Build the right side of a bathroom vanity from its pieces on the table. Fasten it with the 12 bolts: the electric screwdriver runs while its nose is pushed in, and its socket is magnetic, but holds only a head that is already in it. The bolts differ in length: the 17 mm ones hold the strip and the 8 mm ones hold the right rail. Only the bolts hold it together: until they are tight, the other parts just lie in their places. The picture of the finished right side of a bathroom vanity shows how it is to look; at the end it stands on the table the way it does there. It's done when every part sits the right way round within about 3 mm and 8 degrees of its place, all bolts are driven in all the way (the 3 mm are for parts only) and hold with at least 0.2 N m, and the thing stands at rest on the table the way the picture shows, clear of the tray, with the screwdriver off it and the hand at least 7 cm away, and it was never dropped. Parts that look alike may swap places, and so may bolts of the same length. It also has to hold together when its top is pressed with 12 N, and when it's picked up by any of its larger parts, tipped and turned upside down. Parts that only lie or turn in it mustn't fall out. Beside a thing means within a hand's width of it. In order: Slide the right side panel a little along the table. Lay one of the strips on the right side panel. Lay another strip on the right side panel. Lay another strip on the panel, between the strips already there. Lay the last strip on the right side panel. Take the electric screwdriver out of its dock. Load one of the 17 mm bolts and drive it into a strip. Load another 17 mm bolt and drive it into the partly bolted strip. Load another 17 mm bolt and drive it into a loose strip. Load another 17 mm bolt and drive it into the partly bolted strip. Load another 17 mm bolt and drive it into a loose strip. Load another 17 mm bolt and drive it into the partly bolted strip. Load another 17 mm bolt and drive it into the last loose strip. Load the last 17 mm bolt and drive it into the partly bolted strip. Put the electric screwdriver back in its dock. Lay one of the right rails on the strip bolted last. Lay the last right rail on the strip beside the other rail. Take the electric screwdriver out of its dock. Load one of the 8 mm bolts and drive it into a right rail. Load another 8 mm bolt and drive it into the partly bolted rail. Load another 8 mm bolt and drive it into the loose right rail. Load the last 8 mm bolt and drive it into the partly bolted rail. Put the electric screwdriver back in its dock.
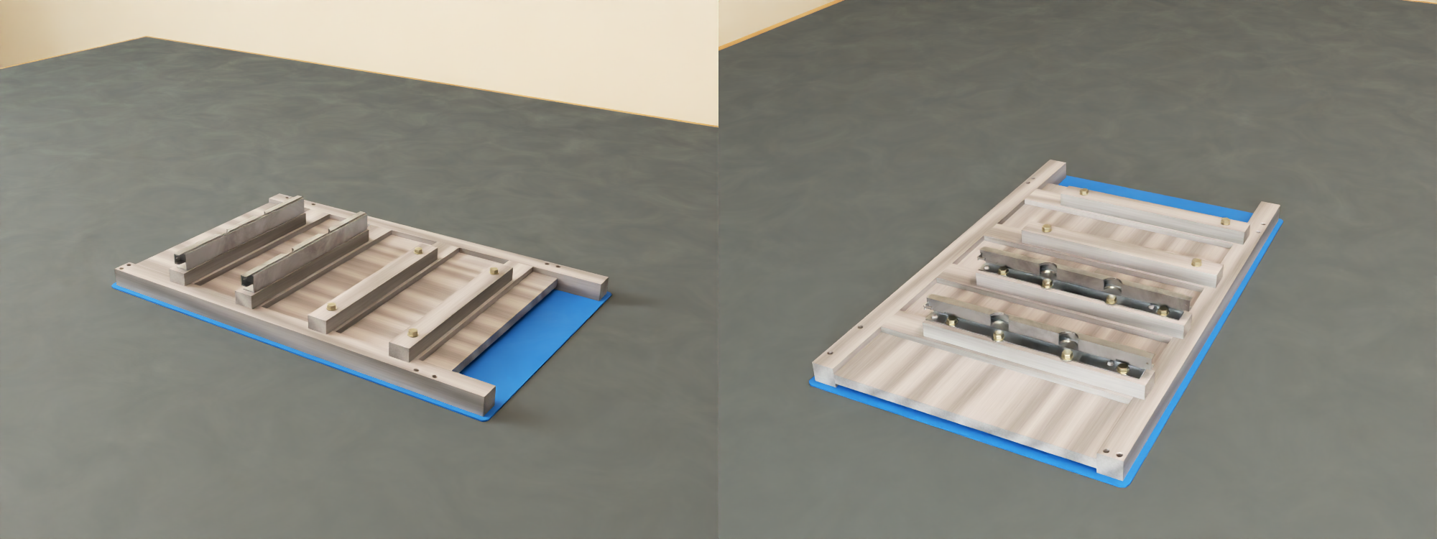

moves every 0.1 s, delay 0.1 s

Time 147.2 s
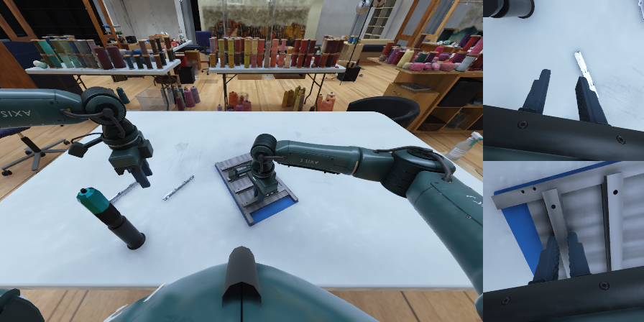C542 R515619332500600500455500589014e584558304 L433589327500600500473500596034e380517276 E500542

R500502500
hold
R500499500
R500498500
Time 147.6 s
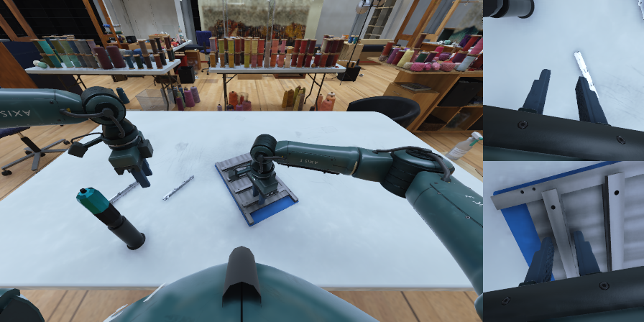C542 R515620332500600499455501589028e584559304 L433588327500600500473500596034e380516276 E500542

R500498500
R499493500
R498488499
R495480497
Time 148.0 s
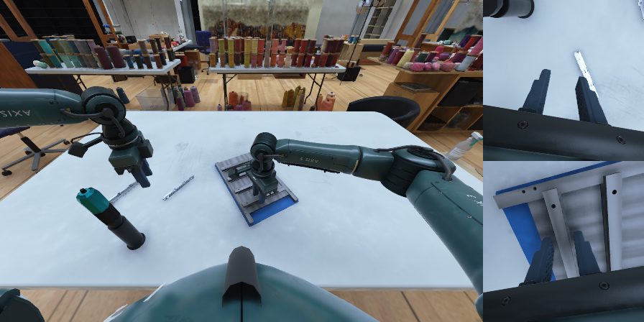C542 R514618332500600499455501589028e584558304 L433588327500600500473500596034e380516276 E500542

R491473495
R492477496
R496490498
hold
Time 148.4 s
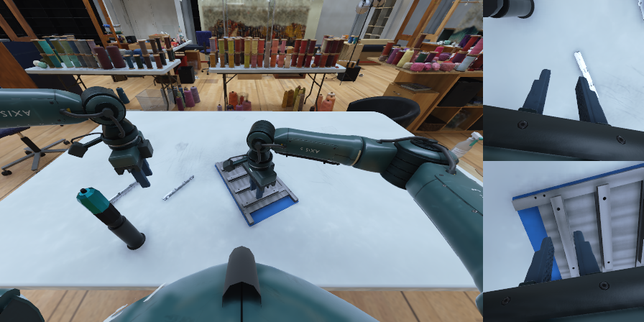C542 R512609331500600499455501589028e583554306 L433589327500600500473500596034e381516276 E500542

hold
hold
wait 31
R502496500 L500499499500504500528
R506486500 L499496497500515500500
